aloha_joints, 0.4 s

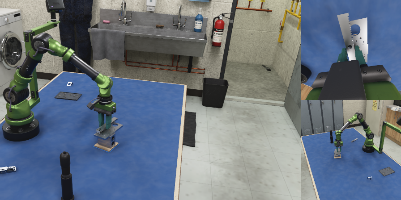R joints 8 27 12 100 -24 63 -80, 428 10 99, 0 0 -100, 94 -34 0, 28. Camera 770 -1210 832, -10 90 -42, 99 14 6
[0.147, 0.472, 0.218, 1.751, -0.417, 1.092, -1.402, 0.29]

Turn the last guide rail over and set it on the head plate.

[0.158, 0.428, 0.222, 1.730, -0.427, 1.168, -1.444, 0.29]
